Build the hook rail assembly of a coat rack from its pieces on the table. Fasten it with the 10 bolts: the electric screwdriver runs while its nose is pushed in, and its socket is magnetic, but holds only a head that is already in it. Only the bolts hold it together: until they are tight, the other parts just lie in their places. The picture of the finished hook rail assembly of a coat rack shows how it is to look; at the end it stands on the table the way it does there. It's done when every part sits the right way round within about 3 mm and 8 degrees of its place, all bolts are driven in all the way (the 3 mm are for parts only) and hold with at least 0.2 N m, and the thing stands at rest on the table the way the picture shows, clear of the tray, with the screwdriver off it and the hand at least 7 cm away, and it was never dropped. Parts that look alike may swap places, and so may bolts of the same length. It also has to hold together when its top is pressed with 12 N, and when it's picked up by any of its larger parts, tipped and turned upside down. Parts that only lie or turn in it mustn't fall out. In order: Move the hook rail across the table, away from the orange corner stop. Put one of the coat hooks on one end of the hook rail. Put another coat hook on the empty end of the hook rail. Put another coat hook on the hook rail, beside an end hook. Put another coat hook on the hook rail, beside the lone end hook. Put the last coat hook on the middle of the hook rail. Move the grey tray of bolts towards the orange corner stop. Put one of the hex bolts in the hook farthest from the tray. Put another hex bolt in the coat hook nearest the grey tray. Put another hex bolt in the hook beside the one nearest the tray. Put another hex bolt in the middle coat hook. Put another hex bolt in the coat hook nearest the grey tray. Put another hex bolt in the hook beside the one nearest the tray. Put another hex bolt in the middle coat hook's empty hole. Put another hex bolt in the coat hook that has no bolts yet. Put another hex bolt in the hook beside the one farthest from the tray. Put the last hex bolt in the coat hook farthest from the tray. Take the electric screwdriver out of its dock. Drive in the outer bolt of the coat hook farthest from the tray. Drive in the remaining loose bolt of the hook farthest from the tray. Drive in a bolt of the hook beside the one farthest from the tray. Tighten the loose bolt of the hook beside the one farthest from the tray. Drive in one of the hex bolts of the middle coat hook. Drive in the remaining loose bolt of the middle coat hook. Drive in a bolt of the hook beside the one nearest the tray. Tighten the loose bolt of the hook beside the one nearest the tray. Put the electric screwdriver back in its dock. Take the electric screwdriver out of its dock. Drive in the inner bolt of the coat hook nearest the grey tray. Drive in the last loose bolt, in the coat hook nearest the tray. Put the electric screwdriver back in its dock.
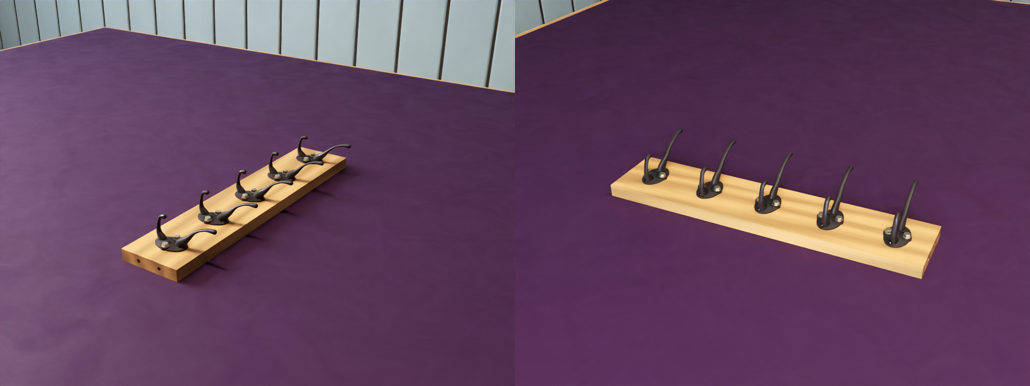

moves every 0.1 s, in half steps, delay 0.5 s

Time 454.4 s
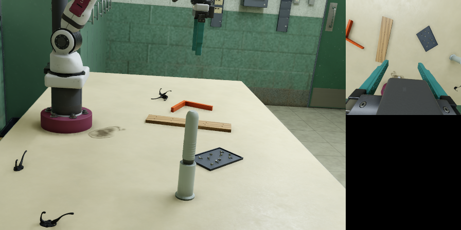C518 R523549573499600499507499400080

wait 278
R500512502
R501528506
R502548514500502500500
R503562526500506500500
R505576540500508500500
R506584552500508500500
R505586558500508498500
R504586560502510498500
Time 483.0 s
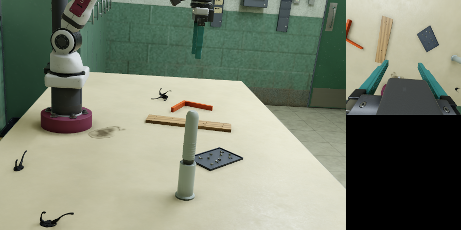C518 R523553574499600499506499400080

R502586564502510500500
R502588566502510500500
R502588564502508498500
R502586560502508498500
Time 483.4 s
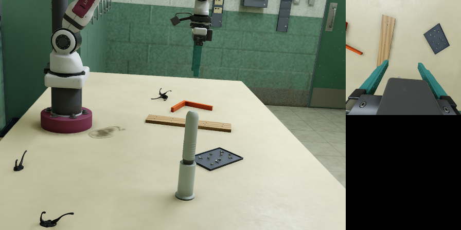C518 R525570583498600498501498400080

R501580554502508498500
R500572546502508498500
R500562532502506500500
R499552520
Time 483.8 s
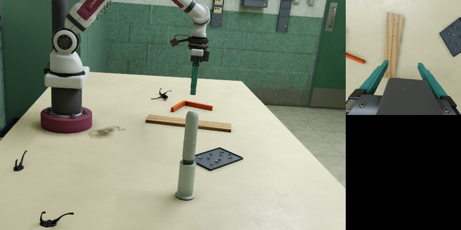C518 R525588596498600498494498400080

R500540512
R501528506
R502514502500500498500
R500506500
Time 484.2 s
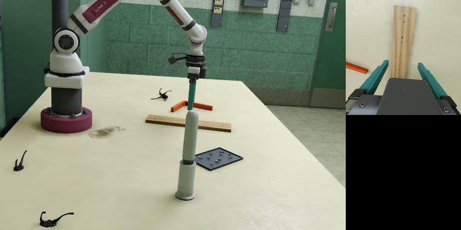C518 R525605606499600498489498401080

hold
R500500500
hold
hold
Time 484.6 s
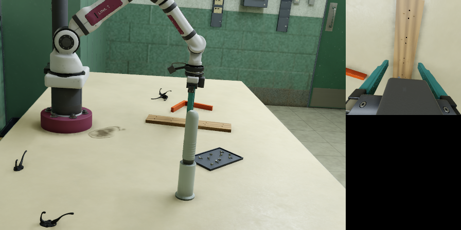C518 R525612608498600499488499401080

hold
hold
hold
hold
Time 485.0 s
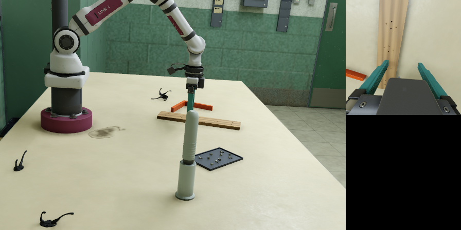C518 R525613609499600499488499401080

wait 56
R504494503500502500500
R511484509500504500500
R523482523500506500500
R537486538500510500500
R542494543500510500500
R537504542502510500500
R526512527
R512518513
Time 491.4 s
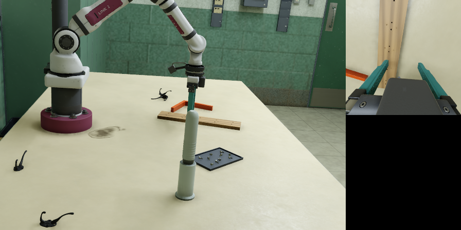C518 R526612609499600499487499401080

R504516503
R500510500500500498500
hold
hold
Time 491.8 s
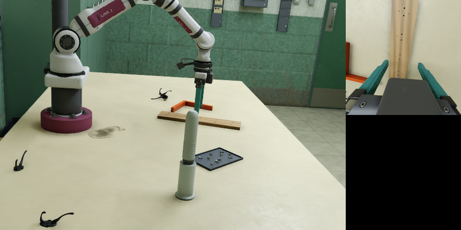C518 R534610617498600499479498402080

hold
hold
hold
hold
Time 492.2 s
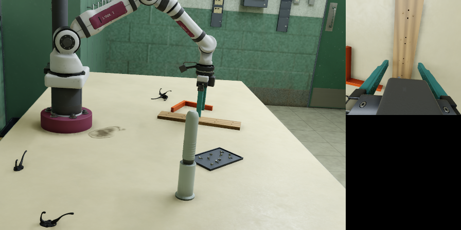C518 R536613619498600499479499402080

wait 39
R500502500
R500514500
R500528502
R500532502
R500530500
R500522500
R500516500
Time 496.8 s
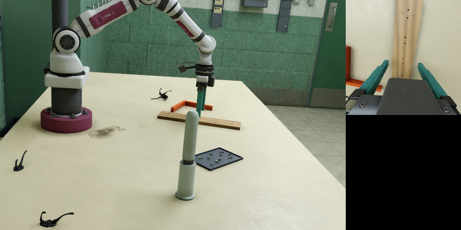C518 R535613619499600499479499402080

R500508500
hold
hold
hold
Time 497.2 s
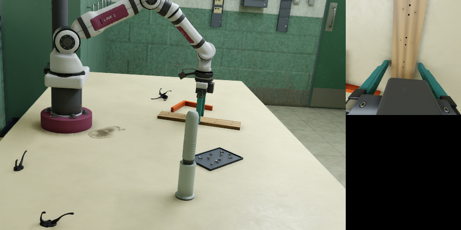C518 R536620619499600499479499402080

R500500500500500500460
R500500500500500500460
R500500500500500500460
R500500500500500500460
R500500500500500500490
R500500500500500500490
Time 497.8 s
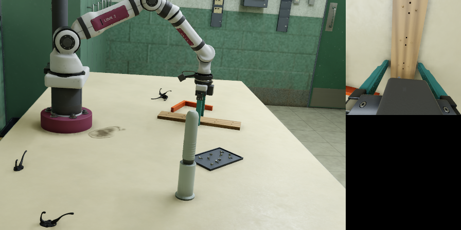C518 R535621619499600499479499402080

R500500500500500500490
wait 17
R500490498
R500474496
R500462482500496500500
R499460460500488500500
R496464440500482500500
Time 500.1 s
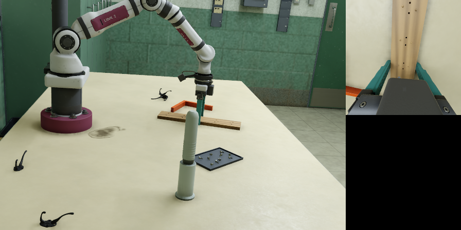C518 R535621619499600499479499402065

R493470424500476502500
R487478415498472502500
R483482411498472500500
R479486410498472500500
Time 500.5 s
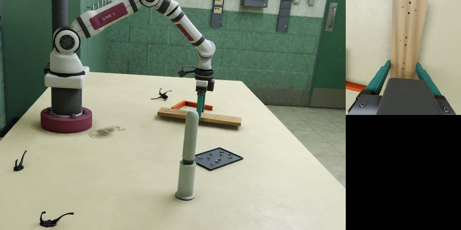C518 R535616616499600499481499402065

R475490412498474502500
R473494413498474502500
R471496411498474500500
R467498413498474500500
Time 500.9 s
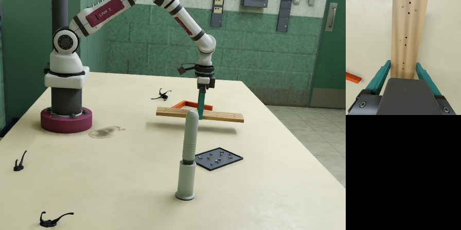C518 R534610603499600500496500400065

R463498418498474500500
R460504418498472502500
R458508419498472502500
R454512423498472500500
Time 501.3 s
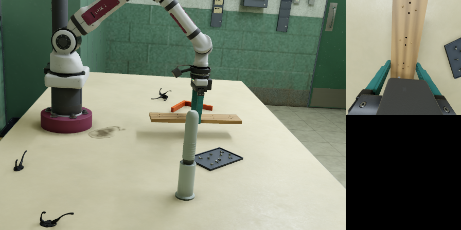C518 R528608582499600500519500402065

R449512428498472500500
R445518434498472500500
R446524440498472502500
R454532453498476502500
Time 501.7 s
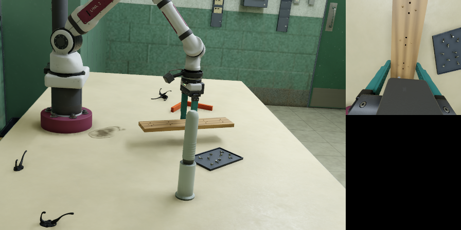C518 R519608565499600500538500407065

R464536466498484500500
R477534479498492500500
R489530491498496500500
R498520496
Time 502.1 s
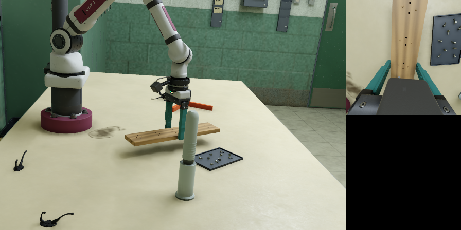C518 R508612551500600500556500417065

R498512498
hold
R500502500
hold
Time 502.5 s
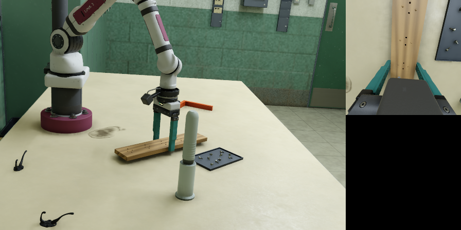C518 R502619545500600499564499423065

hold
hold
hold
hold
hold
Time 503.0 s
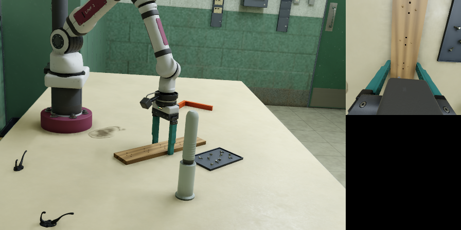C518 R501621545500600498564499424065

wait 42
R500502500500500500515
hold
hold
hold
hold
R500488500
R498470498500502500460
R492458487498508498460
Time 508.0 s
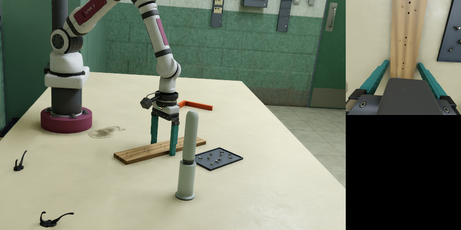C518 R502621545500600499564499424079

R485456474497518494460
R477464461497528494460
R472472451498534496465
R467480448498536498500
R465482448500536498500
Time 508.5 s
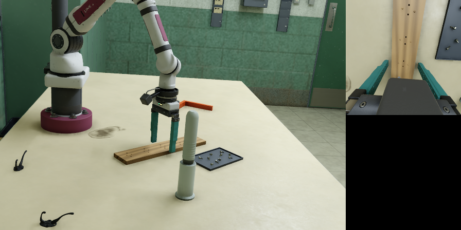C518 R501618545500600499564499423080

R464484450500538498500
R462486452498538500500
R460488453498538500500
R458488455498538500500
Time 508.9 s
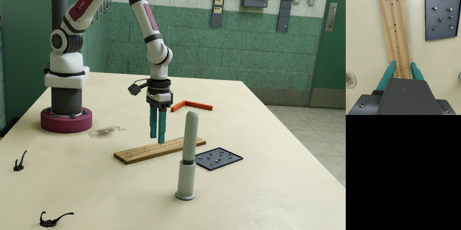C518 R496610535504600496546495411039

R454490457500538500500
R452492458500538500500
R451492460498538500500
R451492462498538500500
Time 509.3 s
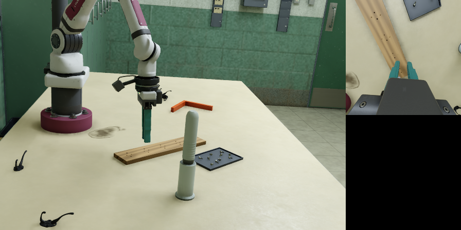C518 R489607525504600495521494402020

R449492464500538500500
R449494464500538500500
R447494466498538500500
R445494467498538500500
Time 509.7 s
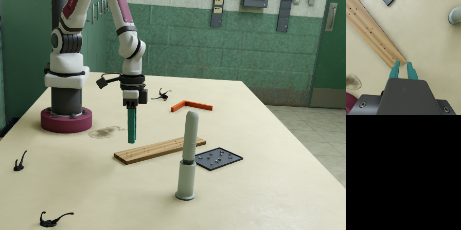C518 R480604515504600494493495400020

R444494469500538500500
R444496471500538500500
R444498475500538500500
R443498477500538500500
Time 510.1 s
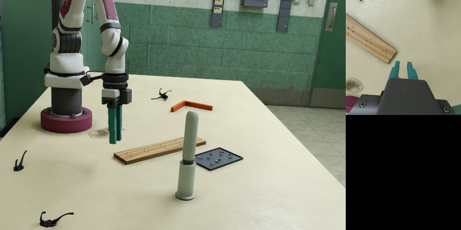C518 R471603508504600494469495405020

R441498479500538500500
R441498481500538502500
R442500485502538502500
R442502487502538500500
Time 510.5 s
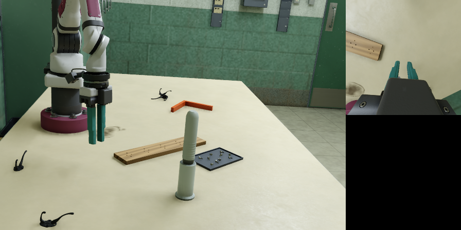C518 R458601501503600492441495419020

R440502489502538500500
R439502494502538502500
R439504494502538502500
R439506494502538502500
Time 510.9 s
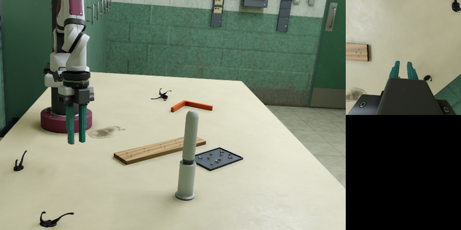C518 R446601496501600493422496438020

R441508493502538502500
R441510495502536502500
R439512498502536502500
R441516499504536500500
